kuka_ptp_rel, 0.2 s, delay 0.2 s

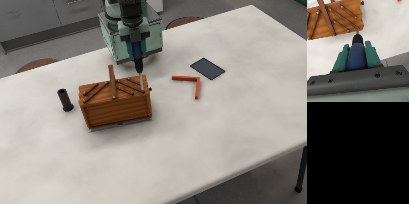R joints 6 20 -5 106 2 55 1, 438 -110 334, 1 0 -100, 22 97 0, 34. Camera 1240 -337 920, -67 22 -70, 39 92 -8

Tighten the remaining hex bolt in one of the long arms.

PTP_REL {A1 0.01, A2 0.20, A3 0.01, A4 0.22, A5 0.03, A6 -0.41, A7 -0.02}
GRIP(1.0)
